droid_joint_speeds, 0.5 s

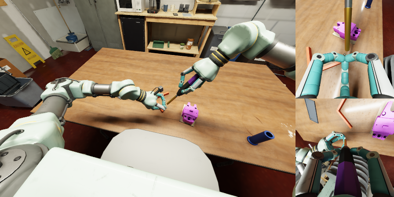R joints 96 40 -82 105 -91 93 -15, 448 -77 244, -15 48 -87, -63 -72 -29, 26, tips 0 -19 145, 21 11 145, -17 10 145. L joints 67 43 -83 126 -133 48 -59, 432 -6 106, 23 -75 -62, -74 -55 39, 0, tips 0 8 132, 7 -4 132, -7 -3 132. Torso joints 298. Base. Camera 101 16 567, 61 14 -78, 22 -98 0

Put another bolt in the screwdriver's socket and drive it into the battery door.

[-0.01, -0.02, -0.01, -0.04, -0.01, 0.00, 0.37, 0.92, 0.000, 0.000, 0.000, 0.000, 0.000, 0.000, 0.000, 0.000, 0.000, 0.00, 0.00, 0.00, 0.00, 0.00, 0.00, 0.00, 1.00, 0.000, 0.000, 0.000, 0.000, 0.000, 0.000, 0.000, 0.000, 0.000, 0.000, 0.000, 0.000, 0.000]
